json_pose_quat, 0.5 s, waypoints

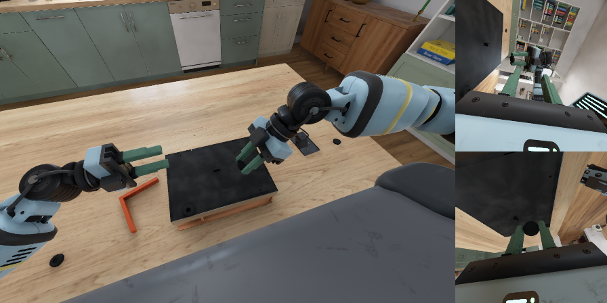R 396 -141 176, -1 60 -80, -100 -1 0, 31. L 433 55 242, 0 -100 0, 0 0 100, 43. Base. Head -18 53. Camera 181 -23 550, 57 -19 -80, -32 -95 0
{"right": {"position": [0.396, -0.141, 0.176], "rotation": [0.220, -0.673, 0.670, 0.224], "gripper": 0.031}, "left": {"position": [0.433, 0.055, 0.242], "rotation": [0.708, 0.706, -0.003, 0.000], "gripper": 0.043}, "base": [0.000, 0.000, 0.000], "head": [-0.321, 0.924]}

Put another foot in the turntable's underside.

{"right": {"position": [0.423, -0.039, 0.224], "rotation": [0.445, -0.551, 0.547, 0.446], "gripper": 0.028}, "left": {"position": [0.433, 0.054, 0.241], "rotation": [0.708, 0.706, -0.004, -0.001]}, "head": [-0.318, 0.925]}
